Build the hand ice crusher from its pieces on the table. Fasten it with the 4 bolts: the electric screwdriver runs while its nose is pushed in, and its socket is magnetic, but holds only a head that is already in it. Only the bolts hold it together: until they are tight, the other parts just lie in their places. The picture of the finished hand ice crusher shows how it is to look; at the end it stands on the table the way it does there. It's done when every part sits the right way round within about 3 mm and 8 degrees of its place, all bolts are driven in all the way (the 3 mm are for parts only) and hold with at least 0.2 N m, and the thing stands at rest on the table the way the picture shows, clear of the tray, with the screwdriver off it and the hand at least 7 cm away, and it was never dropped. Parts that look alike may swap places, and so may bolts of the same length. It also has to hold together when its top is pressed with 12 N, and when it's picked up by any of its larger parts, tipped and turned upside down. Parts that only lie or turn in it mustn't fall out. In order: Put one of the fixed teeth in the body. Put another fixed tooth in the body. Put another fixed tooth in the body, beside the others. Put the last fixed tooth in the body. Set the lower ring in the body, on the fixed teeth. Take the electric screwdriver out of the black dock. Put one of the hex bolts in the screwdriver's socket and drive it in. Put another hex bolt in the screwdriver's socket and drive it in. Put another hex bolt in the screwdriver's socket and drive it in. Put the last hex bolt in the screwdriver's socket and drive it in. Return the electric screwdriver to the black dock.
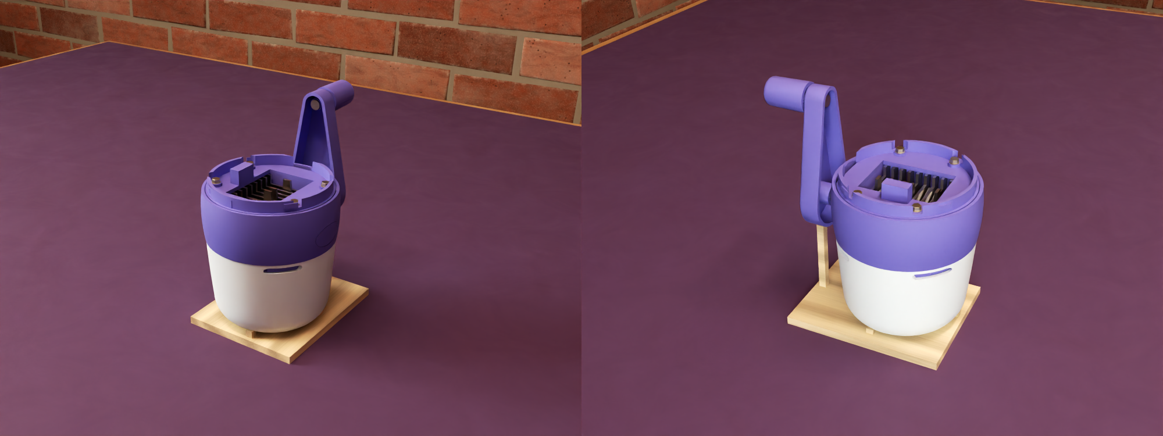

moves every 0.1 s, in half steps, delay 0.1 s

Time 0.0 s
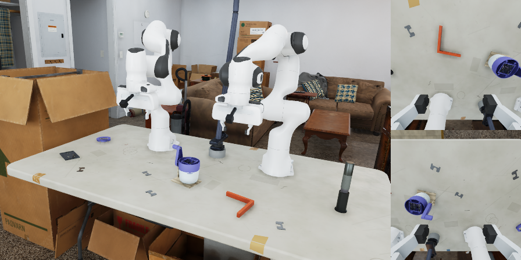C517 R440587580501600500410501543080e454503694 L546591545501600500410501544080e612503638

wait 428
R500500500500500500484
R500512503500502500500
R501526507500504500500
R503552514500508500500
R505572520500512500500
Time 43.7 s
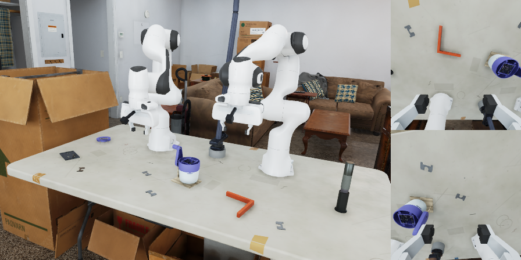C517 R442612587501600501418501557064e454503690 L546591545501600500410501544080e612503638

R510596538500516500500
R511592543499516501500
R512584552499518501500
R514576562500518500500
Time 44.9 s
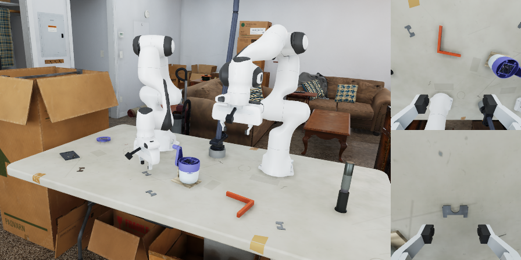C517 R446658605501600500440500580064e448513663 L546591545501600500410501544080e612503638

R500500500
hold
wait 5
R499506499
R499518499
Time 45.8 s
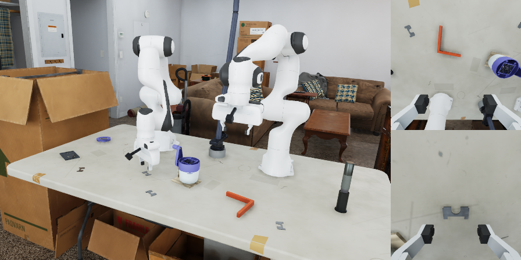C517 R446658605501600500440501580064e448513662 L546591545501600500410501544080e612503638

R499528499
R499530499
R499526499
R499522501
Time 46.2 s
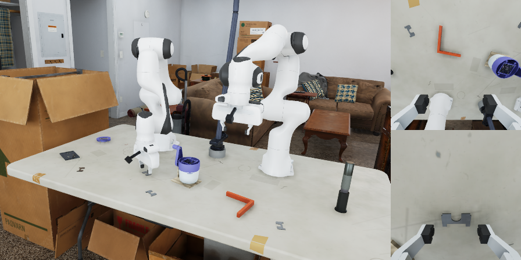C517 R445664604501600500440501580064e447517657 L546591545501600500410501544080e612503638

R500516500
hold
hold
hold
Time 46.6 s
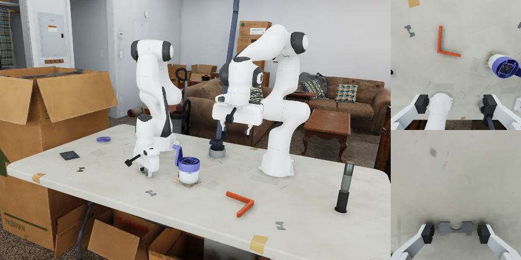C517 R445667605501600500440501580064e447518654 L546591545501600500410501544080e612503638

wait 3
R500502500
R500504500500500500476
hold
hold
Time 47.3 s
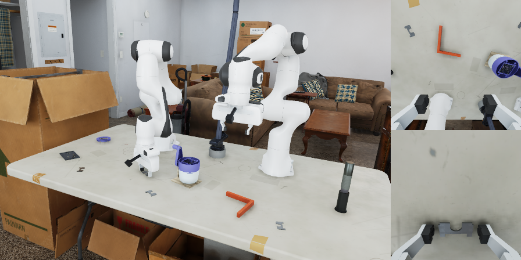C517 R445667605501600500440501580055e447518654 L546591545501600500410501544080e612503638

hold
hold
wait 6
Re513500499
hold
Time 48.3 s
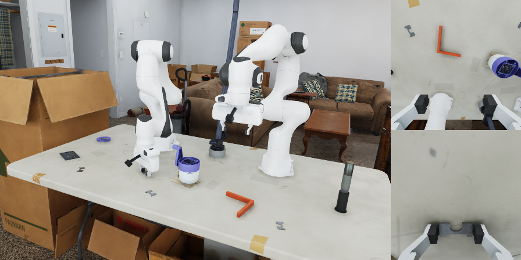C517 R445667605501600500440501580049e448518654 L546591545501600500410501544080e612503638

R500500500
hold
R500500500
hold
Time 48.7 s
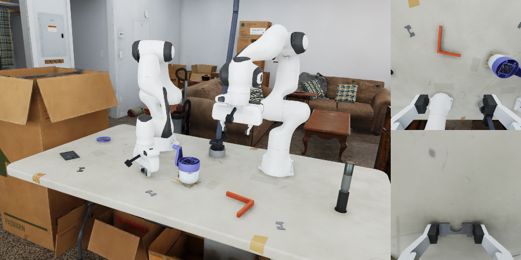C517 R445667605501600500440501580049e449518654 L546591545501600500410501544080e612503638

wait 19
R500492500
R500476500
R500454500500504497500
R500434500499510490500
R501418499497518483500 L494500503500504503482
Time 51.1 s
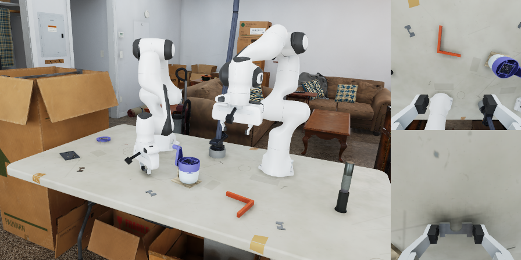C517 R445661605502600499442502581049e448513663 L546591545501600500410501544080e612503638

R504406496499524479500 L486498508501512507500
R514404492500528475500 L472496514501524513500
R528406480500530472500 L459496521501534518500
R544414468502530470500 L449496525501542524500
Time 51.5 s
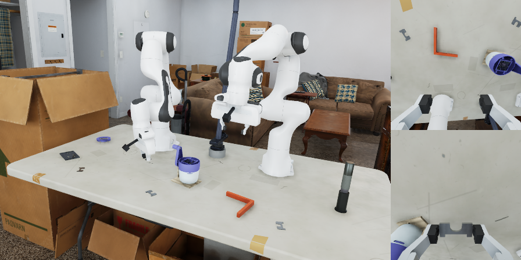C517 R447642603517598495458512590049e453505681 L542590547494600501416494555062e614503638

R556424457503528469500 L443494528498546530500
R564436451505526470500 L440494531497550531500
R568444447505526470500 L439492532494550534500
R571448444503524472500 L439494532491548534500
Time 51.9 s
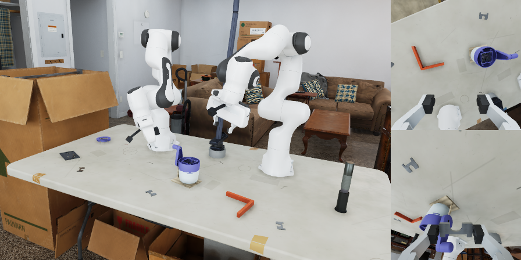C517 R459627594535593492481516597049e456504686 L530589553475597506443480580062e617503637

R573452443506524472500 L437494531490548535500
R574452444506524472500 L439500529487546535500
R574454444507522470500 L443508525484544535500
R574452444507522470500 L445518524481544535500
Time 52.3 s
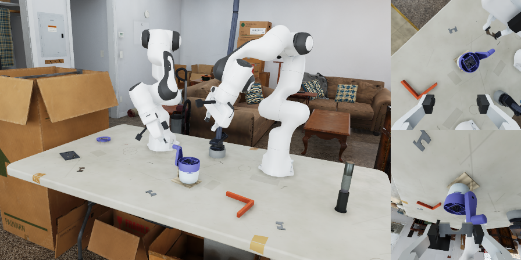C517 R474616583550585487502514599049e456504683 L517589560454588510480478596062e618503633

R573454443509522472500 L448526518480542537500
R566456447509520475500 L453530515480536534500
R558462454509516477500 L462530510481528530500
R544470465506512480500 L470526507486522522500
